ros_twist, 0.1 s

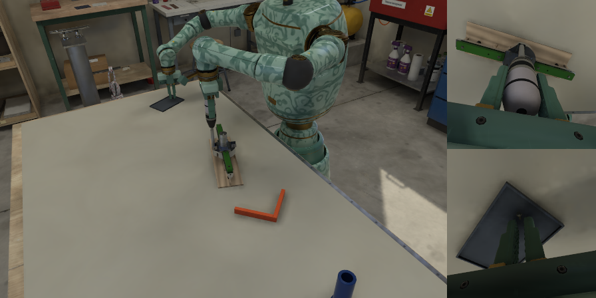R 479 -404 23, 2 8 -100, -97 26 0, 9. L 516 169 217, 0 0 -100, -25 -97 0, 36. Base. Camera 908 1126 779, -34 -75 -57, -90 44 -5

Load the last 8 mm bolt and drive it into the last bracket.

right_twist: {linear: {x: 0.001, y: 0.000, z: -0.026}, angular: {x: 0.00, y: 0.00, z: 0.00}}
right_gripper: {position: 0.010}
left_twist: {linear: {x: -0.004, y: 0.002, z: -0.016}, angular: {x: 0.00, y: 0.00, z: 0.00}}
left_gripper: {position: 0.001}
cmd_vel: {linear: {x: 0.000, y: 0.000}, angular: {z: 0.00}}
